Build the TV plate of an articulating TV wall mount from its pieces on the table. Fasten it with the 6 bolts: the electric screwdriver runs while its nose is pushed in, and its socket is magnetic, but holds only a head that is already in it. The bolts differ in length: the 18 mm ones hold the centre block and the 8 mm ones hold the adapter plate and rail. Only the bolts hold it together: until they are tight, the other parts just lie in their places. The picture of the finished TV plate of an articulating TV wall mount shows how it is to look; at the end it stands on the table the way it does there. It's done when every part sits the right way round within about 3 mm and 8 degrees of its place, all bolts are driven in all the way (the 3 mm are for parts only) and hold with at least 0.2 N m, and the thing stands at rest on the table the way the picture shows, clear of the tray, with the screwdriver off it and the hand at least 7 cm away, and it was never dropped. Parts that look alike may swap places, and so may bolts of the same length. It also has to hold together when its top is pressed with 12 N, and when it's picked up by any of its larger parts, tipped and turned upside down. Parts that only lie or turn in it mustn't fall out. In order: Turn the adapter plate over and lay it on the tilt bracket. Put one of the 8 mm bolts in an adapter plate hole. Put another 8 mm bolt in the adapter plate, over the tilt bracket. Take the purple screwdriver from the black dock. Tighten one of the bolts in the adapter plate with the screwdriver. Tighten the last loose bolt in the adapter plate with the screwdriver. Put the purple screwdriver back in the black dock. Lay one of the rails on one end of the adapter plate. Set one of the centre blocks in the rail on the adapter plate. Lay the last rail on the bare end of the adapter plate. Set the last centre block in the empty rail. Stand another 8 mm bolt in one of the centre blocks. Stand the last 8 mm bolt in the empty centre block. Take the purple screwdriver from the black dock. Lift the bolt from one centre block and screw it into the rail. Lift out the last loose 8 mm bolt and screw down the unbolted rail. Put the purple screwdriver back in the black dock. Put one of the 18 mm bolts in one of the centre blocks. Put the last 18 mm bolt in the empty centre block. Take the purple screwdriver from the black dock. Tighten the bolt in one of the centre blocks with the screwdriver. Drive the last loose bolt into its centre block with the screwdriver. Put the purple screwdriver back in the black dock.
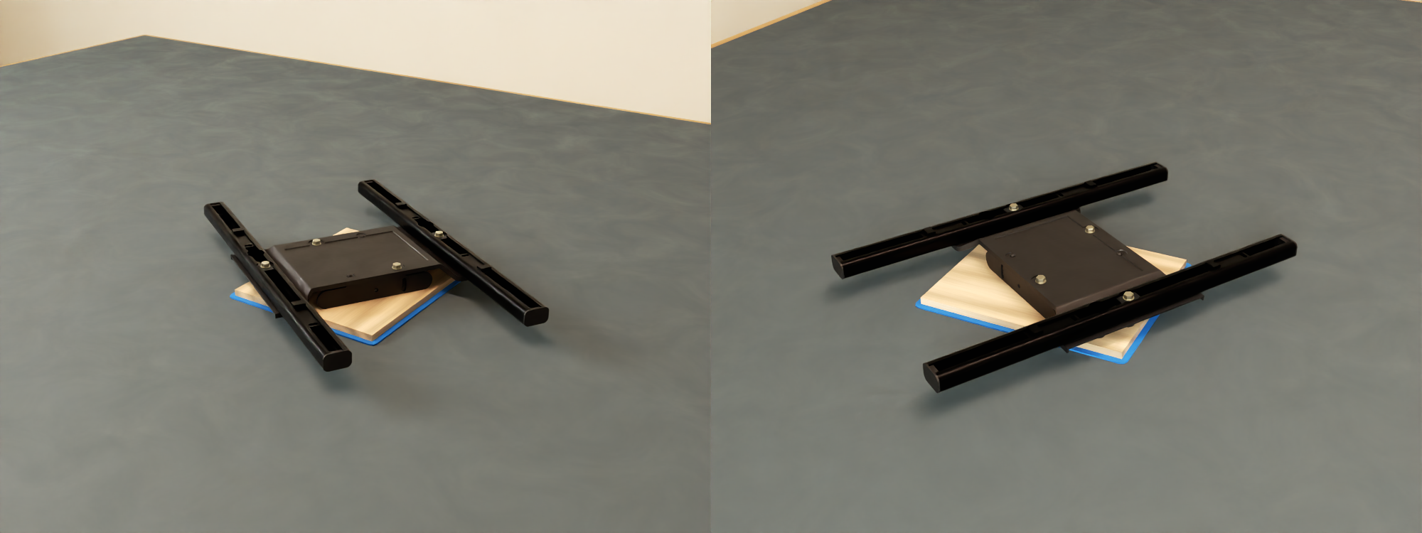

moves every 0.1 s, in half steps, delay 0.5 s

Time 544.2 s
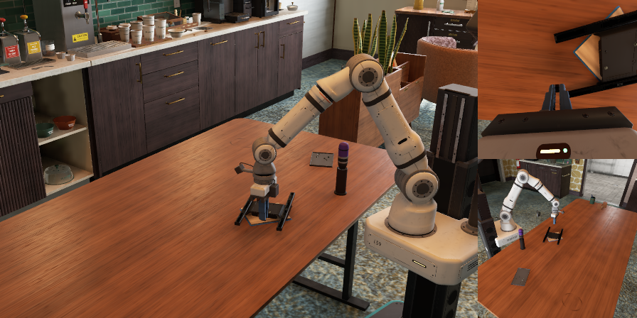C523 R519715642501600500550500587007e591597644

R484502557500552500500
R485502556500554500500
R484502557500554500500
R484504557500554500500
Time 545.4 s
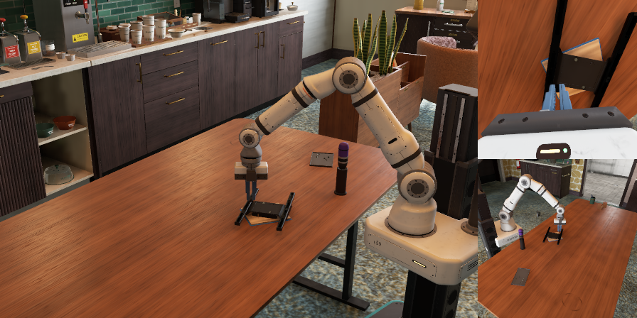C523 R510716675500600500600500496007e584603657

R501520502
R500512500500500500500
R500504500
hold
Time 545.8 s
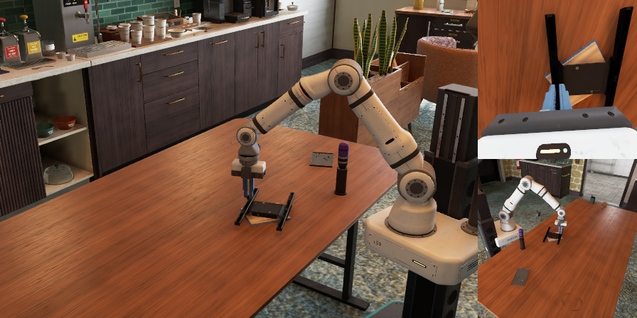C523 R508718682500600499596500474007e581605661

hold
hold
hold
hold
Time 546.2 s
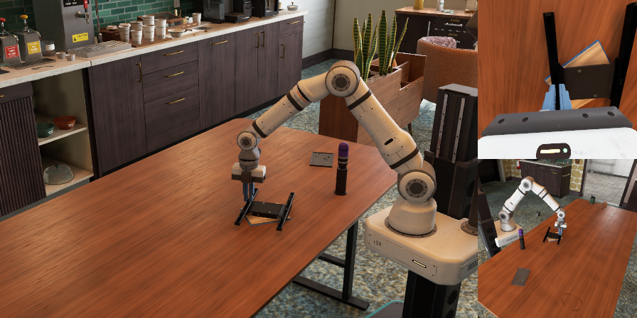C523 R508722682500600500596500473007e580607662

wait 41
R500500500
R499502498499500498500
R499504498
R496506498497498499500
R496506498
R496506498500498500500
hold
R500504500
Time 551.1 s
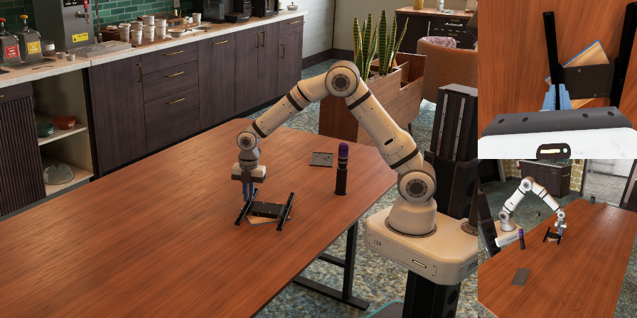C523 R508722682500600500596500473007e580607662

R500504500
R500504500
R500504500
R500504500
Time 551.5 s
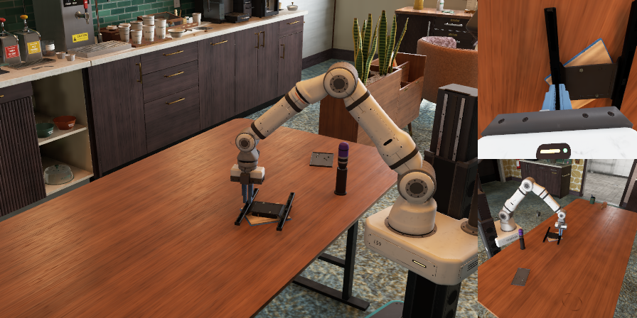C523 R508723682500600499597499474007e578608662

R501504502
R500502500
R500502500
hold
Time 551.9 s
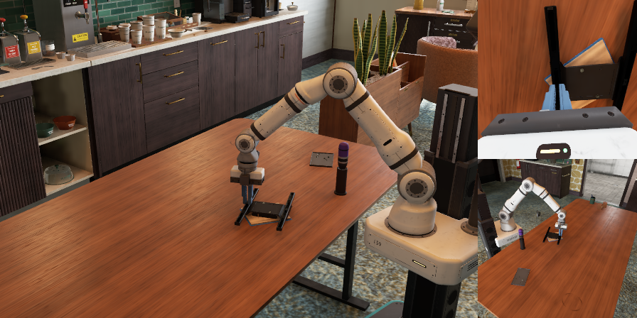C523 R508724682500600499597499474007e578608662

hold
hold
hold
hold
hold
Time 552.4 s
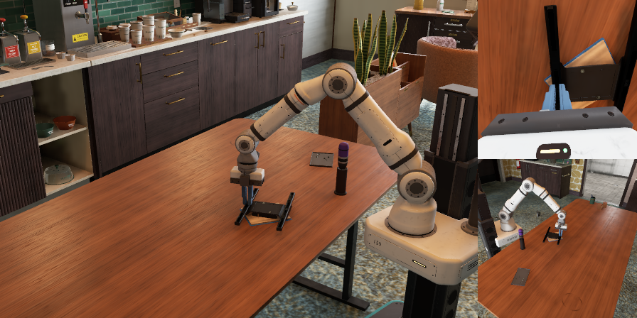C523 R508725682500600499597499474007e578608662

R502500499500500500514
R500500500500500500505
R500500500
hold
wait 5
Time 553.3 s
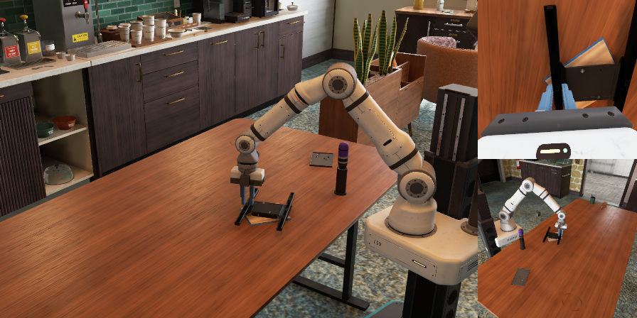C523 R508725682500600499597499474021e578608662

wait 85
R500498500
R500488500
R502478503
R506472513498496501500
R514474527496490501500
R527480549494480502500
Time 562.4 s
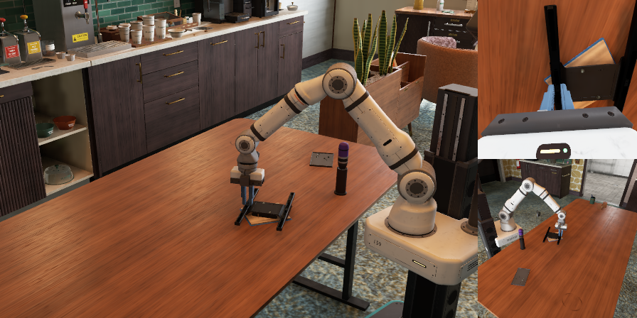C523 R508725682500600499597499474012e578608662

R538488569491474501500
R547490582490468500500
R551490591490464500500
R553490597488462501500
